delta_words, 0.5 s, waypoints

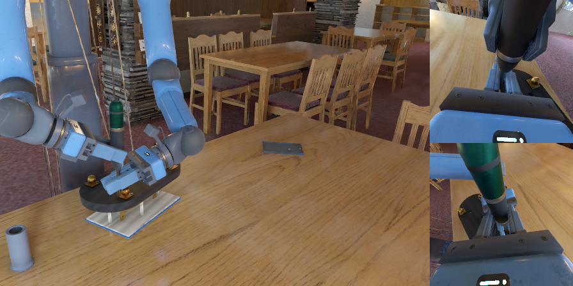R -206 357 792, 76 49 42, 47 3 -88, 30. L -226 434 781, -79 30 -54, -57 -3 82, 14. Base. Camera 573, 1 38 92, 100 -3 0

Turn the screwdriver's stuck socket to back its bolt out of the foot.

R up 1 away 1 tipnear 1 close 30 L right 1 tipnear 1 ccw 3 close 14 B500500500
